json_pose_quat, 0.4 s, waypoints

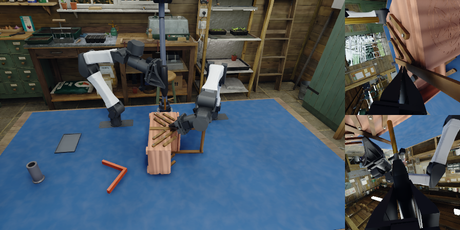R 229 -29 322, 48 83 -28, -86 51 1, 35. L 348 -13 173, -28 -84 -46, 45 31 -84, 3. Camera 1113 -134 744, -82 14 -55, 15 99 2
{"right": {"position": [0.229, -0.029, 0.322], "rotation": [0.521, -0.396, 0.694, 0.301], "gripper": 0.035}, "left": {"position": [0.348, -0.013, 0.173], "rotation": [0.005, 0.273, 0.810, -0.519], "gripper": 0.003}}

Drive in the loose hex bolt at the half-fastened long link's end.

{"right": {"position": [0.221, -0.058, 0.331], "rotation": [0.529, -0.376, 0.706, 0.282], "gripper": 0.025}, "left": {"rotation": [0.006, 0.274, 0.810, -0.519], "gripper": 0.004}}
